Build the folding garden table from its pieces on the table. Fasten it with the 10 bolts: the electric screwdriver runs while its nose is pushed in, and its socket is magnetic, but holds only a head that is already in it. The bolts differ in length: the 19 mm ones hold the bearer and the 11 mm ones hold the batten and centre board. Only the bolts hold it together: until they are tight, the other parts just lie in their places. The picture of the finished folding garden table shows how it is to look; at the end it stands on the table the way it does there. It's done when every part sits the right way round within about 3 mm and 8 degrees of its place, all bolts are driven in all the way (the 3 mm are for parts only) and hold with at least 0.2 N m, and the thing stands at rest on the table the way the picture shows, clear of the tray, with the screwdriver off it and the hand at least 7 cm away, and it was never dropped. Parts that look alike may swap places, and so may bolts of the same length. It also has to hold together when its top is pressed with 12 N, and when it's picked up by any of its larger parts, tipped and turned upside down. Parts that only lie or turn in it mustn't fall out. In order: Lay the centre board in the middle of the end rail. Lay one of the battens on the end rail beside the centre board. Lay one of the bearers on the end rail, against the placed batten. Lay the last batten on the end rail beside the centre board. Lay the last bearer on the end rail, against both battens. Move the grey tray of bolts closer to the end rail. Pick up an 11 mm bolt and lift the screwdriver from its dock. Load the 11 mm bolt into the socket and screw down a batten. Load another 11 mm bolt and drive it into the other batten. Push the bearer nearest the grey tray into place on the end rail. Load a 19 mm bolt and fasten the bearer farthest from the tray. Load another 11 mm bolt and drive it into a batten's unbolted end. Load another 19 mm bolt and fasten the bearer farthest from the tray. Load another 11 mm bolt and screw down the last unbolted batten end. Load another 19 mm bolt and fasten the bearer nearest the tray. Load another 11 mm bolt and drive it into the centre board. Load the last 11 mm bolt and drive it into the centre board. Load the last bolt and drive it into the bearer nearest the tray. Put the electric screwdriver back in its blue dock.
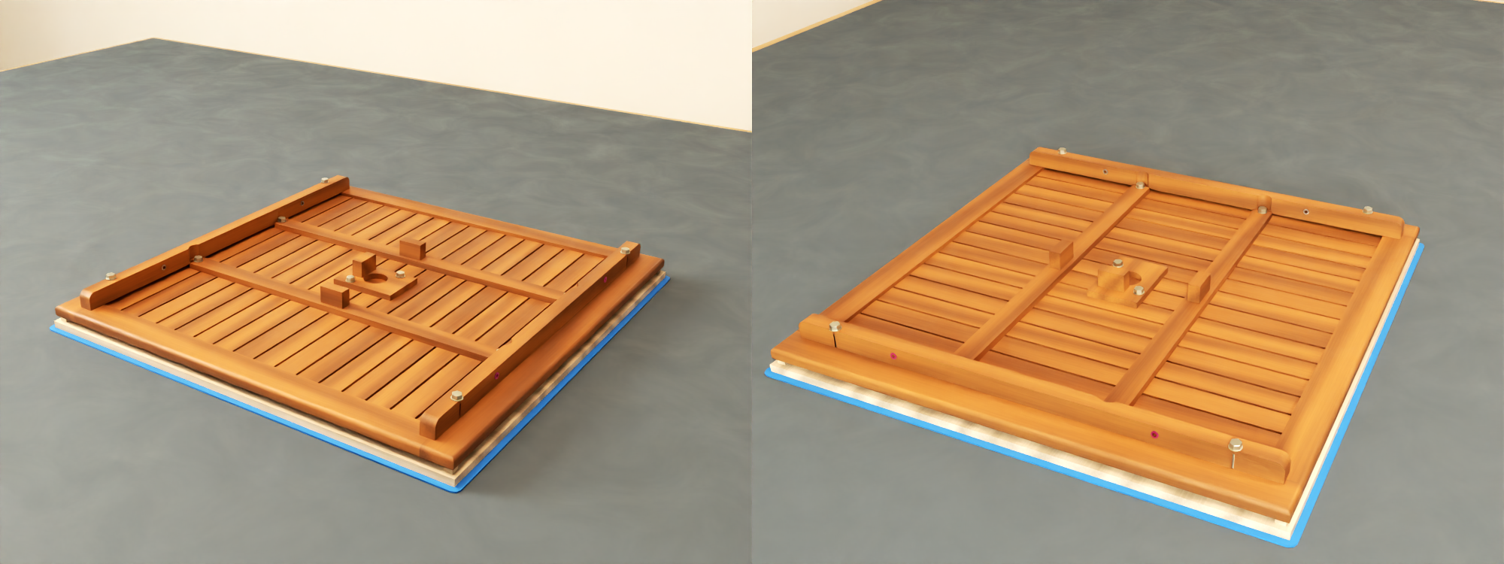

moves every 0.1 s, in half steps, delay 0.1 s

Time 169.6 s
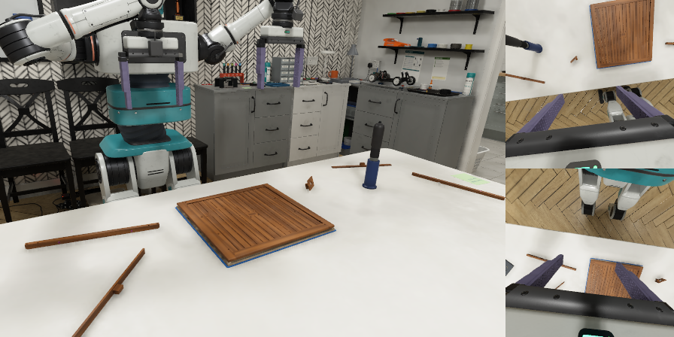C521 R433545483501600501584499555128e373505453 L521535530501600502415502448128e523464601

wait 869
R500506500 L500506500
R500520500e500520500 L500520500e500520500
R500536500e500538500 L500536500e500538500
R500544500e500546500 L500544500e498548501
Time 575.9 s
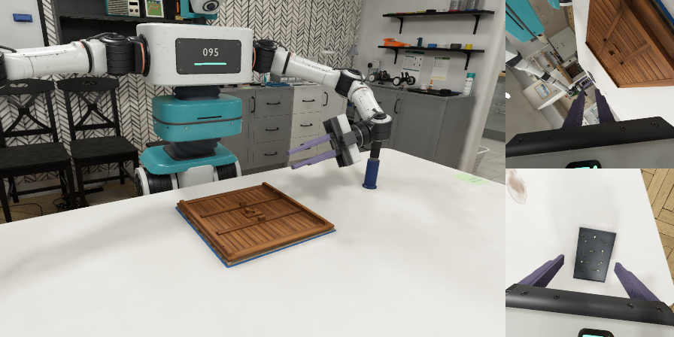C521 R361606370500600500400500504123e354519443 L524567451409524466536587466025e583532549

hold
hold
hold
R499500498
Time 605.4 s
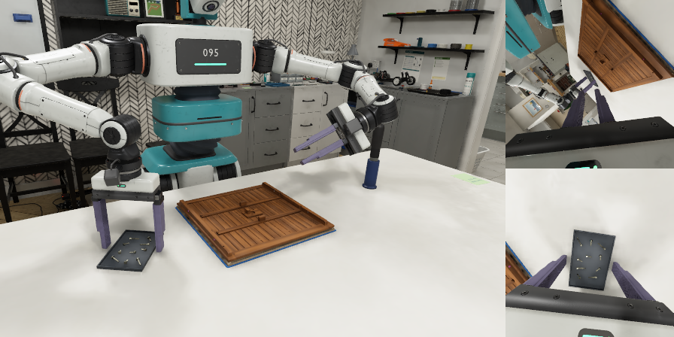C521 R438611417499600500400499505111e366523435 L531566459415545472553576463025e585525553

R500454500 L580496573506526432535
R500462500 L584498576508530433500
R496476500500496500460 L586500575511532434531
R489488501500490500460 L586502575514534435500e498456510
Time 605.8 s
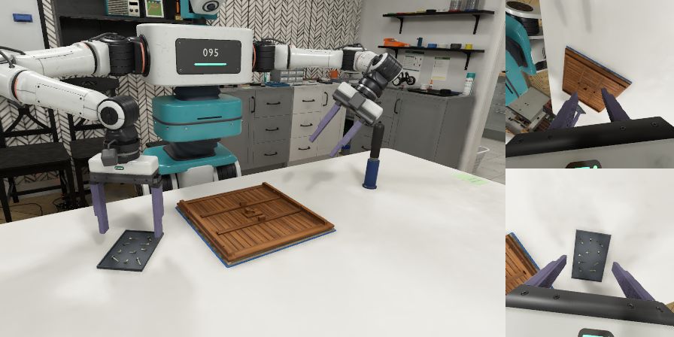C521 R438602417499600500400499505111e364520435 L547567475444582488575544451066e586513560

R483498502500484500460e488492506 L586502575517536437500
R477508503500480500500 L587502574520538438500e498472501
R475514504500480500460e484500513 L587502574524538441500
R478524505500482500460 L586504575526538442500
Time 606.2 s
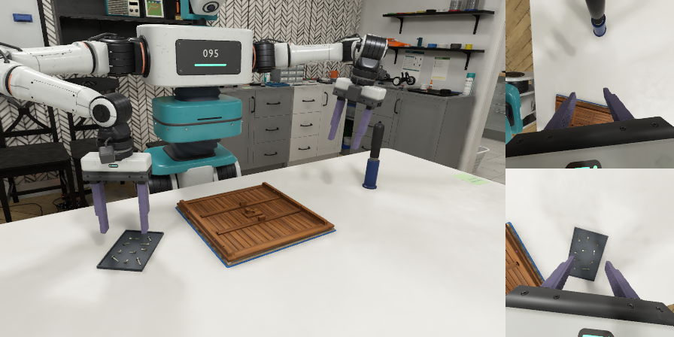C521 R434602417499600500400499492071e361517437 L566569492488599509574514434066e586506562

R484526504501488502460 L581508571528534445500e498492501
R496516500500494500460 L573504559527530452500
R500512500500498500461 L557504545524524463500
L537504533517516476500
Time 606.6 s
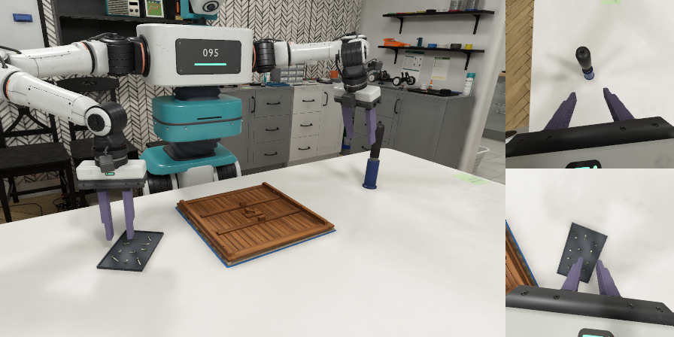C521 R431607418499600500401499484022e359519439 L584572508530592525559503419066e586504564

L521502519509510486500
L509502509504504495500
hold
hold
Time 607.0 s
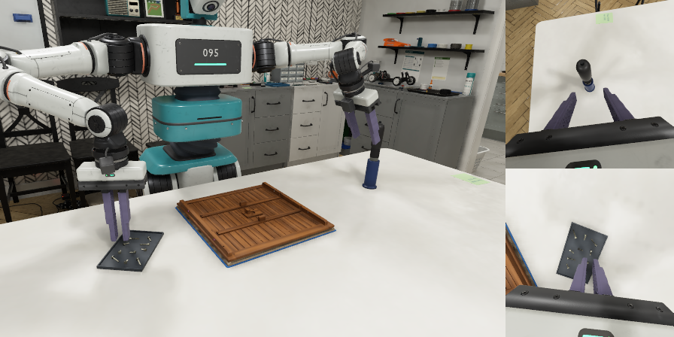C521 R431607418499600500401499484014e360519438 L588573512540587528554502416066e586504564

hold
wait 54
R500502500500500500495 L502500504500500500494
R503506496 L506502508
R503512492 L514506515500500500488
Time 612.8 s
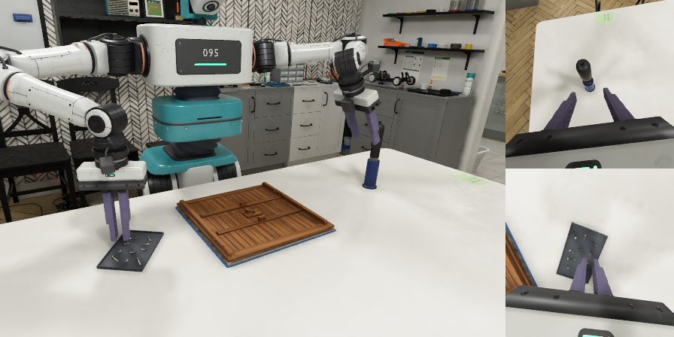C521 R431607418499600500401499484014e360519438 L588573512539588528554503416066e586504564

R502520490 L524512521
R501522493 L533514526500500500497
R499520494 L538516530
R500514496 L535518529497500499497
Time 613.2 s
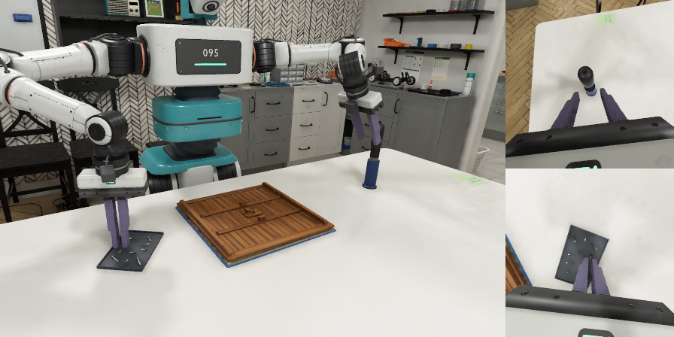C521 R432611417499600500401499484008e361521437 L593575516539588528554503416051e586506570

R501510497 L533516526
R500506500500500500492 L528514519500500500500
L521510514
L514508511
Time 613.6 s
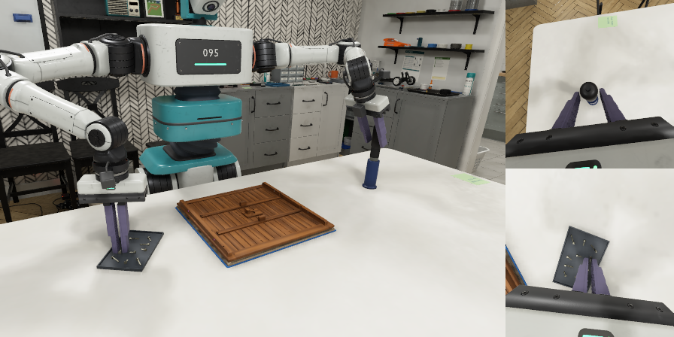C521 R432613416499600500401499484008e362521437 L600578522539588527554502416048e585509578

L510506506
L506504504
hold
hold
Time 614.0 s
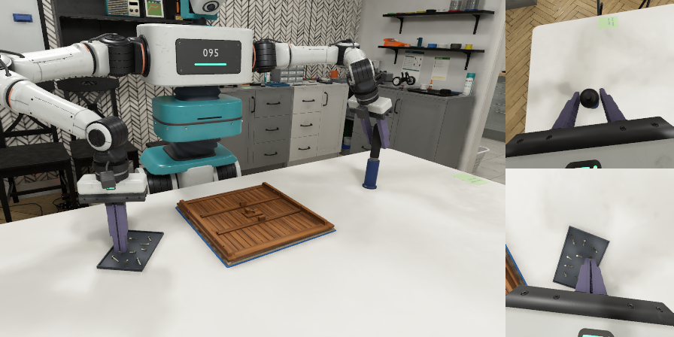C521 R432613416499600500401499484001e362521437 L603580523539588527554502416048e585509579

L500498500500500500460
L500498500500500500460
L500500500500500500460
hold
L500500500500500500460
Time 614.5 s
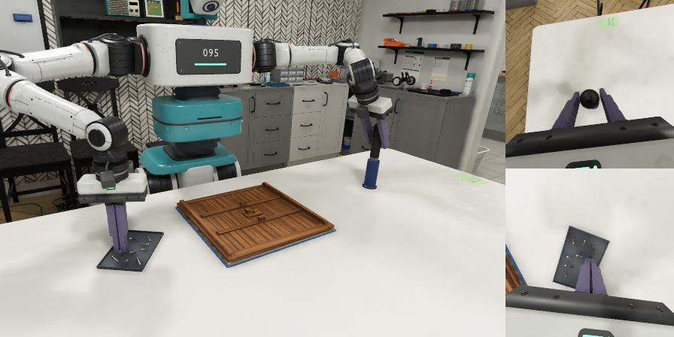C521 R432613416499600500401499484001e362521437 L603580524539588527554502416047e585509580

L496500502502500499466
hold
L496500502501500502500
hold
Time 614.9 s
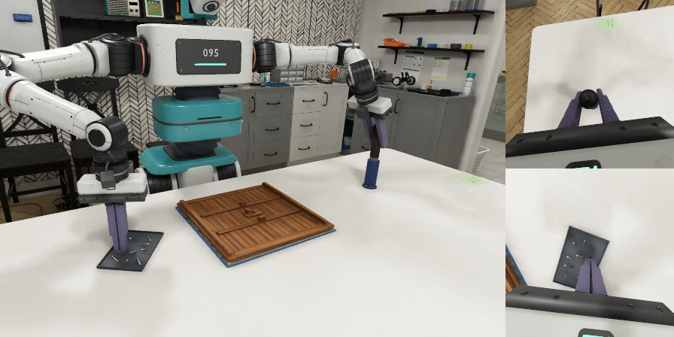C521 R432613416499600500401499484001e362521437 L603580523540587527554501416034e585509579

hold
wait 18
R500498500 L497498504
R500494500 L497494504
R502486499499500498500 L497484504503500501500
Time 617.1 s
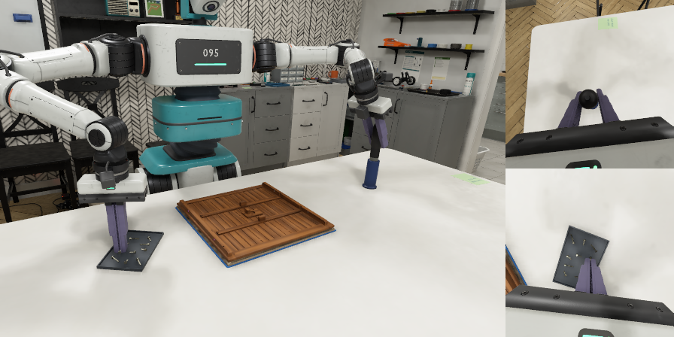C521 R432613416499600500401499484001e362521437 L603580523540588527554501416034e584509580

R504476503500496496500 L499470503
R512470505501490493500 L500454500
R522470509504480487500 L502438499
R533474512506468477500 L500426500e497478499
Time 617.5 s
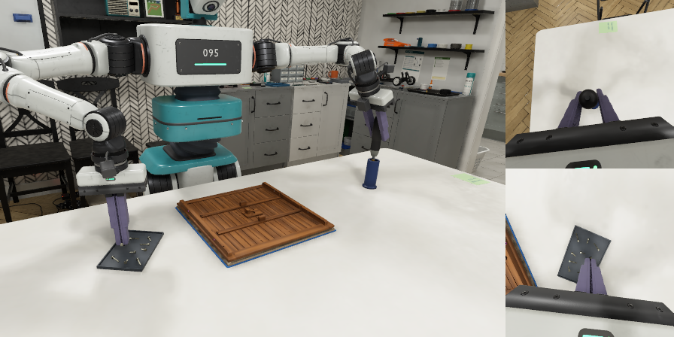C521 R433608417502600500402502481001e360520438 L603574524539588528554502416034e584508580

R545480517508456467500 L499420498
R552482523507450461500 L493424486
R555486524505448457500 L487438466500502500500
R554486522500448455500e489498510 L480456443501504502500e504456446
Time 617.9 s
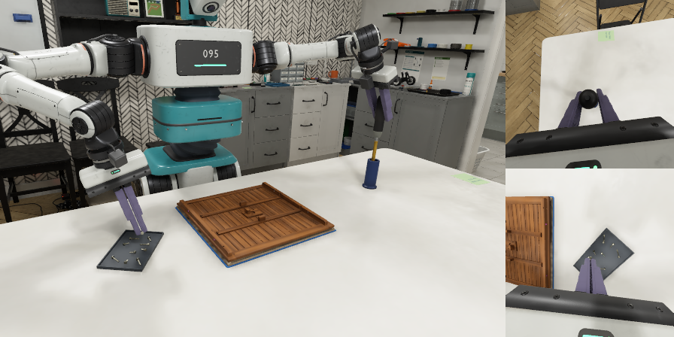C521 R444602422526596511419528448001e356520441 L602556522539588527554502416034e584504579

R555486524496448453500 L472474422498506505500e498440434
R555484524492450450500 L464486408496510506500e490436429
R554482522490452449500 L460494404494516510500e487446430
R553478520486456446500 L452498401491522514500
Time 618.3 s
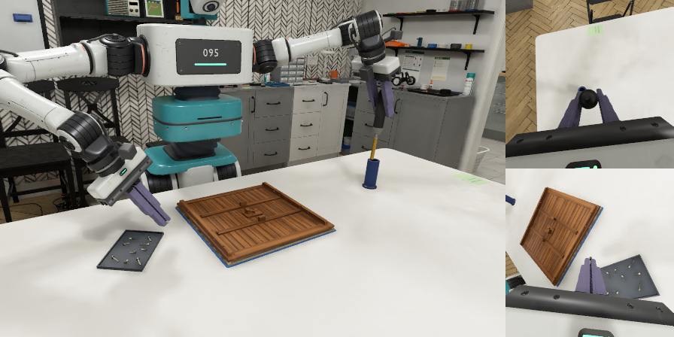C521 R455598428553582523459548422001e355521443 L595551504537590524548504412034e584492564

R554476522483458446500 L443504406489526514500
R553478525479462446500 L434508410487532518500
R551478525475464443500 L428508411482540523500e495498473
R550478524474468441500 L422508418481546523500
